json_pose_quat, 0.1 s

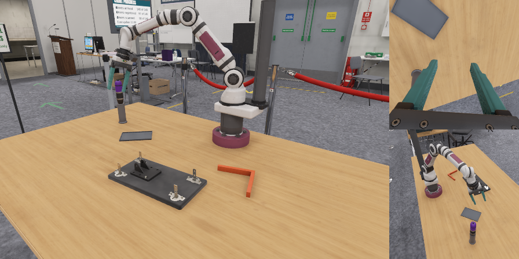R 266 -454 991, 29 -13 -95, 93 -19 31, 58. Camera 907 504 1232, -73 -57 -38, -62 79 0
{"arm": {"position": [0.266, -0.454, 0.991], "rotation": [0.144, 0.768, 0.620, 0.071], "gripper": 0.058}}

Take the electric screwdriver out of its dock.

{"arm": {"position": [0.247, -0.486, 1.002], "rotation": [0.148, 0.732, 0.665, 0.014]}}
